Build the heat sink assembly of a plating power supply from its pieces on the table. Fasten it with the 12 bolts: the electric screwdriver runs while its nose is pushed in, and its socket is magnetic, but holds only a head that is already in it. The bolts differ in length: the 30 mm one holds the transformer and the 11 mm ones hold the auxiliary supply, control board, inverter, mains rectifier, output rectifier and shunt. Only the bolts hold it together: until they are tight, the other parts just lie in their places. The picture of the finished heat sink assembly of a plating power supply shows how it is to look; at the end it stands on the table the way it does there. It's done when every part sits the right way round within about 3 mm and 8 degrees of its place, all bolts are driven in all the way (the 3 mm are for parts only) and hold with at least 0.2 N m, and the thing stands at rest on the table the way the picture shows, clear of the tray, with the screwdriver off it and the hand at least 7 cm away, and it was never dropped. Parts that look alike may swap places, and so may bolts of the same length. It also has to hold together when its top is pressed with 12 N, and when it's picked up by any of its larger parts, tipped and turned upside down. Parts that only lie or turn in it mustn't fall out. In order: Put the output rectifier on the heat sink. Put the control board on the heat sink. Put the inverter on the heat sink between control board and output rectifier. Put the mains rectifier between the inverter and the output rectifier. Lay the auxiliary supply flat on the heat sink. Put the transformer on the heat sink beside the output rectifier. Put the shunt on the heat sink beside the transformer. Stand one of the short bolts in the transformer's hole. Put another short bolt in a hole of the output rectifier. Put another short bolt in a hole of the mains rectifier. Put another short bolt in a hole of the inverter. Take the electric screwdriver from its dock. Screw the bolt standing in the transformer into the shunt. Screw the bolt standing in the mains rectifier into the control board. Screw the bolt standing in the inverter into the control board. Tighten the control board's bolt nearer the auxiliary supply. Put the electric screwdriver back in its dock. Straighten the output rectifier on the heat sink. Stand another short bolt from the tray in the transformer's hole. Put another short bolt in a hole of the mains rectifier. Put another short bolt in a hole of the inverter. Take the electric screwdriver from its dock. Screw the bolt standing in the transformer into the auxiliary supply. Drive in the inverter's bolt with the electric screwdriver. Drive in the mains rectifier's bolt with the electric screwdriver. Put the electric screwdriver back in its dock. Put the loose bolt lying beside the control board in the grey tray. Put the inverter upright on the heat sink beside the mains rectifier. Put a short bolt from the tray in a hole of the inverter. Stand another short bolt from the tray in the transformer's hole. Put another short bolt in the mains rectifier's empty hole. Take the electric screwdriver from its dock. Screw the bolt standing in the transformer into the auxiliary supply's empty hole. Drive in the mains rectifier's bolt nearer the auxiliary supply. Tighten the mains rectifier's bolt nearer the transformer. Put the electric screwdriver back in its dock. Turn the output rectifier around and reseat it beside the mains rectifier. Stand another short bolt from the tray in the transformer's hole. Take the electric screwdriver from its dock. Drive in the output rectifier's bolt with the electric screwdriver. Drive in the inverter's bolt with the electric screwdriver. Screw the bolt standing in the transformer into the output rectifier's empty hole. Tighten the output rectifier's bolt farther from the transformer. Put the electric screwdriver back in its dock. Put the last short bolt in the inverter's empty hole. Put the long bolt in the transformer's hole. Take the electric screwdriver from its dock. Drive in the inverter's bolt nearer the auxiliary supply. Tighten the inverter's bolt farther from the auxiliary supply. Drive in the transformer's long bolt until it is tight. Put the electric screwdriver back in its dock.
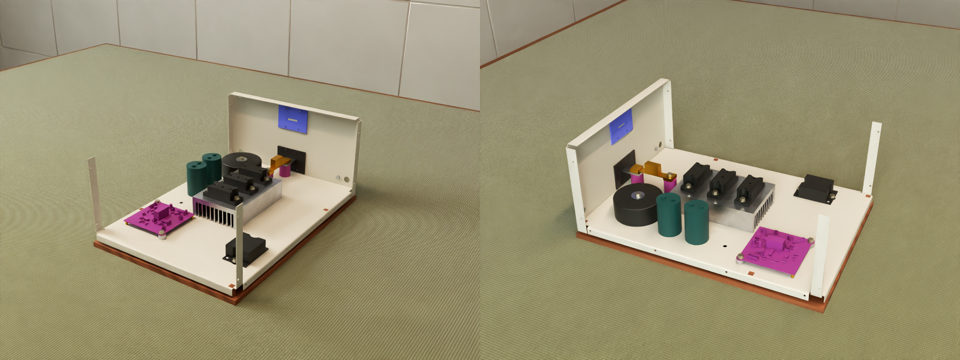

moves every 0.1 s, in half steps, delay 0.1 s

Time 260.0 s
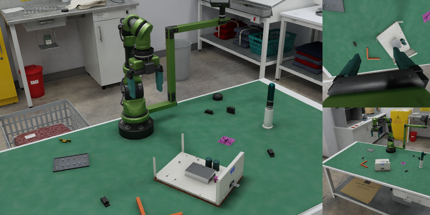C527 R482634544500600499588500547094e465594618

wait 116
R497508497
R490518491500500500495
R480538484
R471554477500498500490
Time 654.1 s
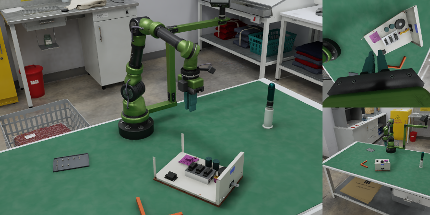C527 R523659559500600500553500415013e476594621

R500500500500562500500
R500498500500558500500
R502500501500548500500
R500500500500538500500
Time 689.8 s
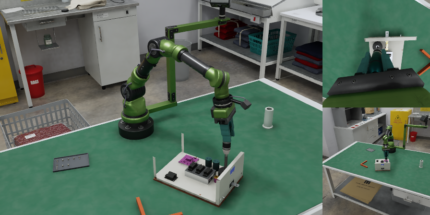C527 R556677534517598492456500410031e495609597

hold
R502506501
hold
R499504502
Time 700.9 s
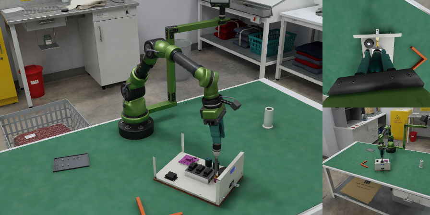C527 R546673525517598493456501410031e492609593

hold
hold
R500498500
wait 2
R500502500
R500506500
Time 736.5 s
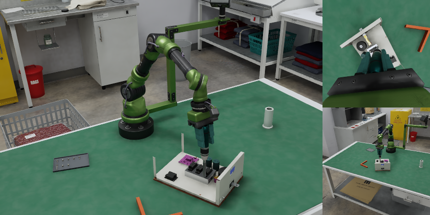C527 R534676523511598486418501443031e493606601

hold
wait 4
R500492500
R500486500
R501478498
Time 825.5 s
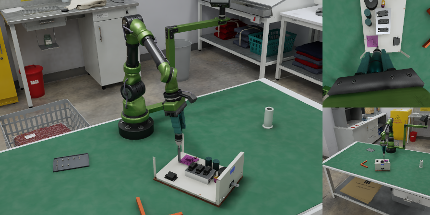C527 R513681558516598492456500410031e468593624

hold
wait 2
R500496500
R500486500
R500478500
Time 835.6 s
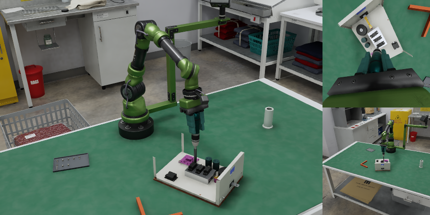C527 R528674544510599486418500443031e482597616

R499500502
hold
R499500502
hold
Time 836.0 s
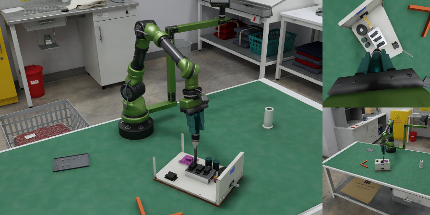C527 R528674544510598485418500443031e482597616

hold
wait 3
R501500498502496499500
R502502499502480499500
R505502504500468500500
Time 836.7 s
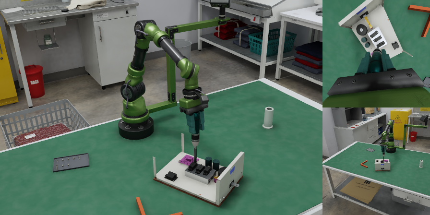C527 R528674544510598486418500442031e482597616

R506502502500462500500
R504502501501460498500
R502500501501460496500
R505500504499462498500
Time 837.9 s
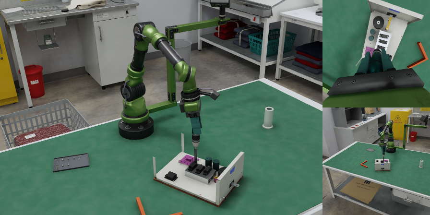C527 R529675545517599498489500401031e481598611

R501502502500480500500
hold
hold
hold
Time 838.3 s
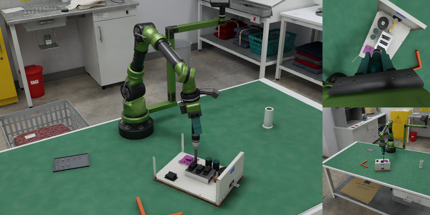C527 R529675546517599501505500400031e481598610

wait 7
R500500500
hold
R500498500
R500492500
R500486500
R500478500
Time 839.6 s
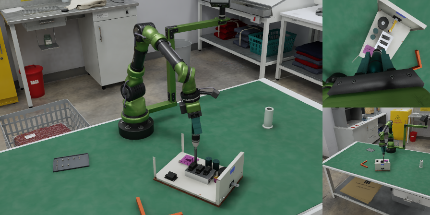C527 R528674546517599501505500400031e481598610

R500476500
R502478501500502500500
R501482498500504500500
R498486499500510500500
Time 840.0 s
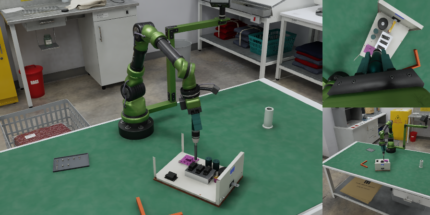C527 R529670546517599501504500400031e480597611

R495488496500516500500
R490488497501520498500
R490488497501522498500
R494490500500522500500
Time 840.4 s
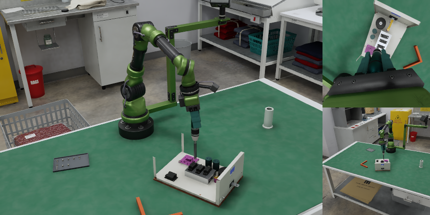C527 R528668545518598500494501400031e479597612

R496490501500518500500
R496492499500512500500
R498496499500506500500
hold
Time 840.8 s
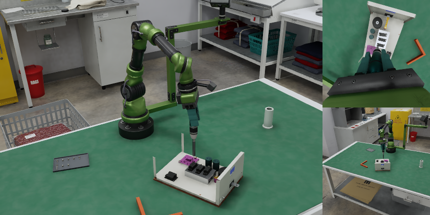C527 R526666545518598497481501402031e478596613

hold
hold
hold
R500498500
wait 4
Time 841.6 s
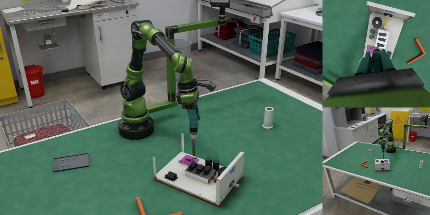C527 R526666545518598497480501402031e478596614

hold
hold
hold
hold
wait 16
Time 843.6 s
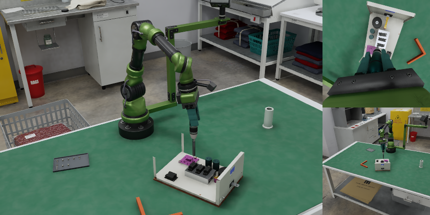C527 R526666545518598497480501402031e478596614

hold
hold
hold
hold
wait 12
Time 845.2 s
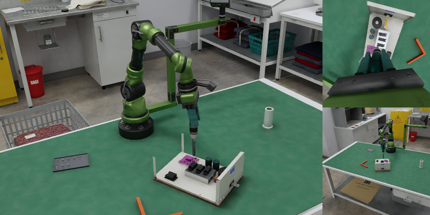C527 R526666545518598497480501402031e478596614

hold
hold
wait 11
R500500506500504500500
R502504513500506500500
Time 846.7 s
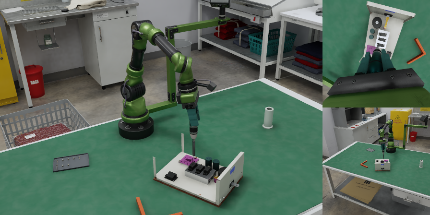C527 R526666545518598497479501402031e478596614

R505508525500510500500
R509510534500514500500
R510514545500520500500
R510516549500522500500
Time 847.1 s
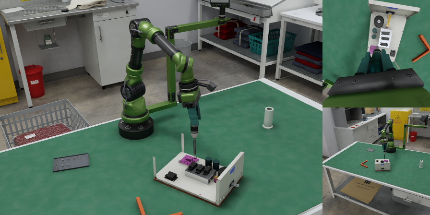C527 R528668551518598495471501404031e476595617

R511516545502520501500
R511514539502516501500
R508508530500512500500
R503504518500508500500
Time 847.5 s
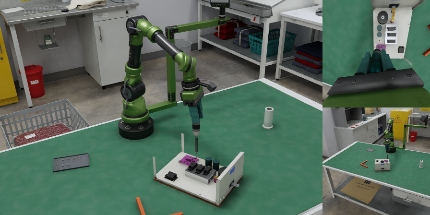C527 R530672560517598493458501409031e473594622

hold
R499500502
hold
hold
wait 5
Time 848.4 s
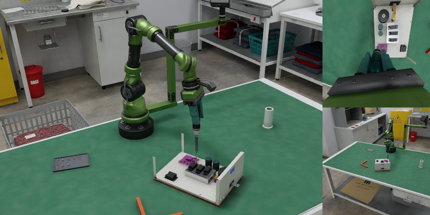C527 R530672562517598493456501410031e472594623

R501500498
R503504497
R503510497
R506518495
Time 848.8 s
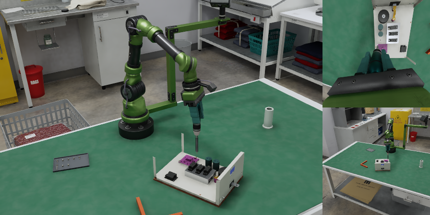C527 R531673561517598493456501410031e473594622

R508524494
R506520495
R503512497
hold
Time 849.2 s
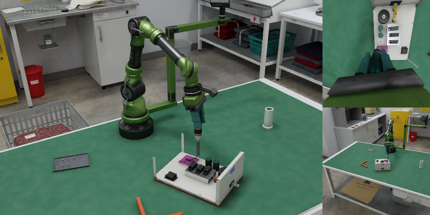C527 R532678560517598493456501410031e475594620

R500500500
hold
hold
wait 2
R499498502
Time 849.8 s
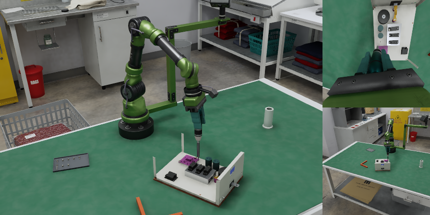C527 R532678560517598493456501410031e475594620

hold
hold
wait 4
R499502502
R499506502
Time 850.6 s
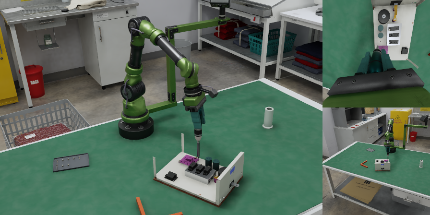C527 R532678560517598493456501410031e475594620

R500506500
R500504500
R500502500
R500504500
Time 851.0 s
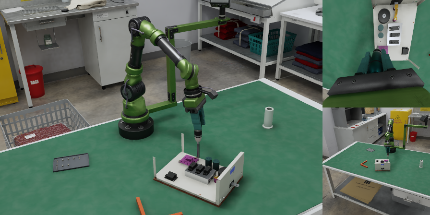C527 R532680561517598493456501410031e476594620

hold
hold
hold
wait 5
R499502502
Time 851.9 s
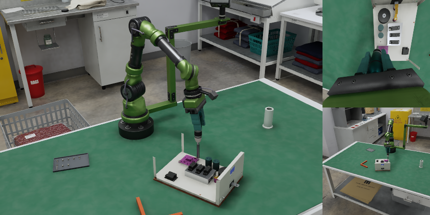C527 R532680561517598493456501410031e476594620

hold
R501500502
hold
R500500500
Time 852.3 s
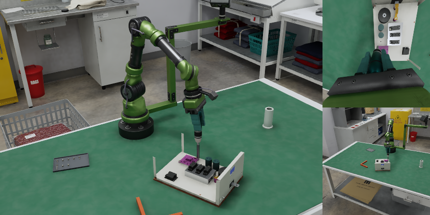C527 R532681561517598493456501410031e476594620

hold
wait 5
R500506500
R500510500
R499514502
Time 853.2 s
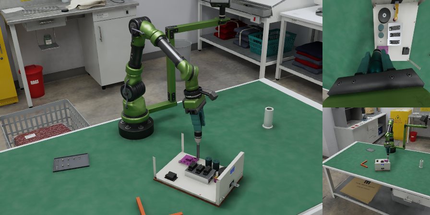C527 R532681561517598493456501410031e476595620

R499512502
R500512500
hold
R499512502
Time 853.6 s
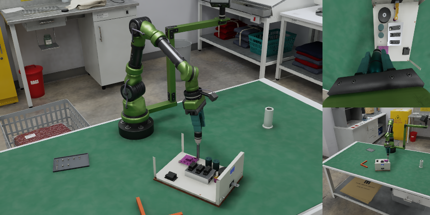C527 R532682561516598493456501410031e476595620

hold
hold
hold
R500512500
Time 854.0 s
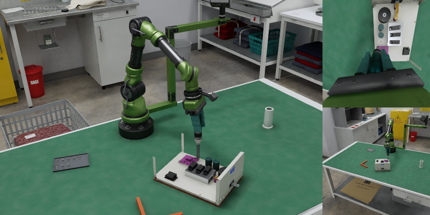C527 R532682561517598493456501410031e476595620

hold
R499512502
R499512502
hold
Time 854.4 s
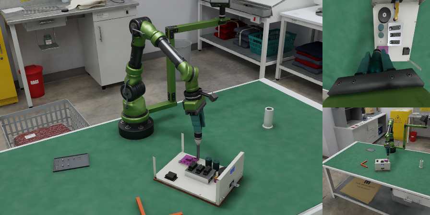C527 R532682561516598493456501410031e476595620

hold
R499512502
hold
R499514502
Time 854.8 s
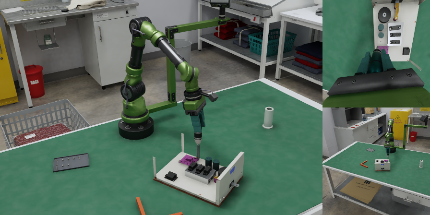C527 R532682561516598493456501410031e476595620

hold
R500512500
hold
R499512502
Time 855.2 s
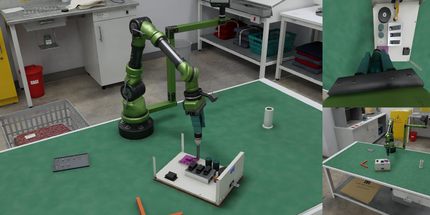C527 R532682561516598493456501410031e476595620

R499512502
hold
hold
R499512502
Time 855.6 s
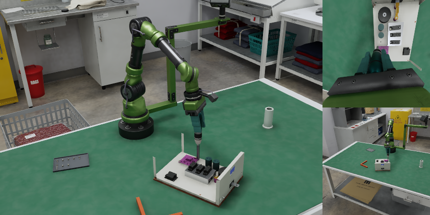C527 R532682561516598493456501410031e476595620

hold
hold
hold
R500512500
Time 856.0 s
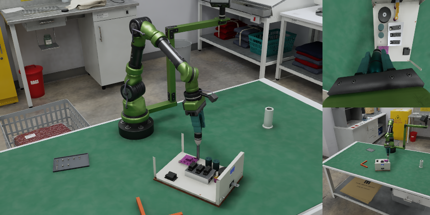C527 R532683561516598493456501410031e476595619

hold
hold
hold
hold
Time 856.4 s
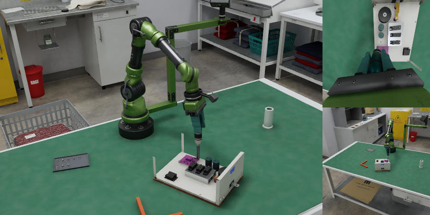C527 R532683561516598493456501410031e477595619

R499512502
hold
R499510502
R500496500
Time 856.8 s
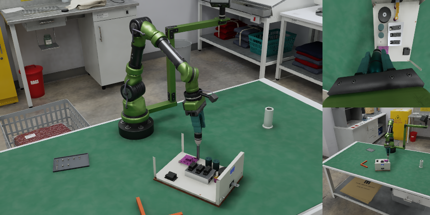C527 R532683561516598493456501410031e477595619

R500478500
R500480500
hold
hold
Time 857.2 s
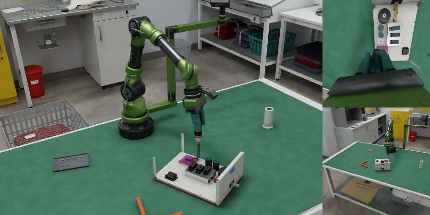C527 R532680561517598493456501410031e476594620

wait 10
R500494500
R500490500
R498486499
R496484499
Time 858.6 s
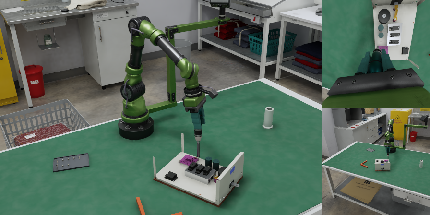C527 R532678561517598493456501410031e475594620

R486482498
R471484498
R453486496
R437490496
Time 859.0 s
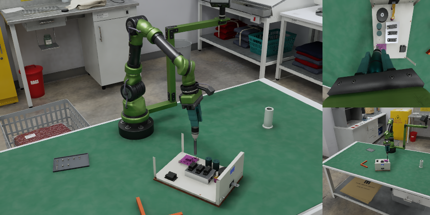C527 R528675560517598493456501410031e473594622

R433488494
R439488494499500502500
R452490494
R468494497
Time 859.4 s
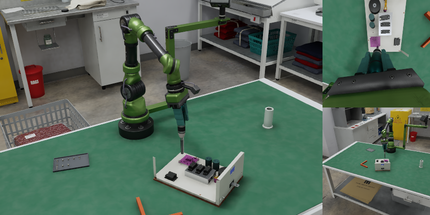C527 R514673559516598493456501410031e466593626

R484496499
R494498500
hold
hold
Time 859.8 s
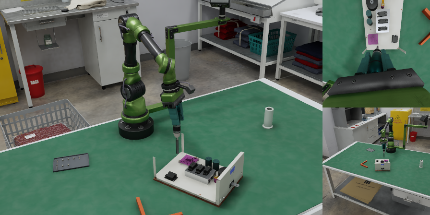C527 R511673559516598493456500410031e464592627

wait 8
R501502498
R503510497
R506520493
R509528492
